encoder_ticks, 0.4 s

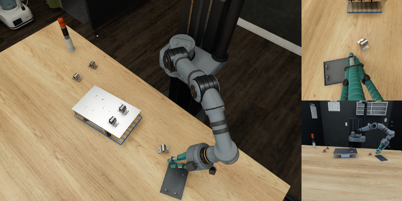R joints -26 -33 60 60 -60 100 73, 524 327 52, 25 -53 -81, -61 -74 29, 17. Torso joints 647. Base. Camera 866 503 1080, -42 -38 -83, -67 74 0
1751,1671,2733,2730,1364,3182,2881,17,647,0,0,2048

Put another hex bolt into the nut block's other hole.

1754,1667,2729,2736,1365,3181,2882,17,647,0,66,2048
